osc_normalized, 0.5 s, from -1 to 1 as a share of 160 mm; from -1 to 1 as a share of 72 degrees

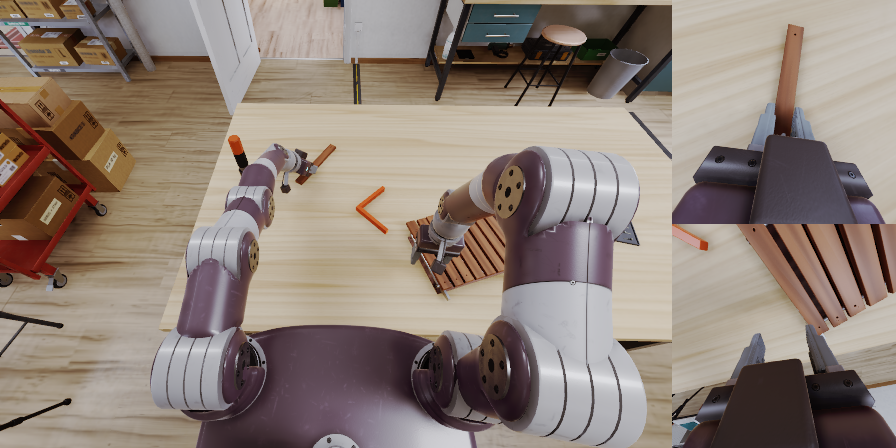R 346 -226 865, 0 0 -100, -13 -99 0, 60. L 751 114 779, 57 -35 -74, -52 -85 1, 26. Base. Camera 14 1 1526, 55 1 -83, 2 -100 0

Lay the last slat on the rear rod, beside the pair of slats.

[0.000, 0.000, 0.000, 0.000, 0.000, 0.000, -0.27, -0.207, 0.021, -0.003, 0.050, 0.082, 0.001, 0.49, 0.000, 0.000, 0.000]
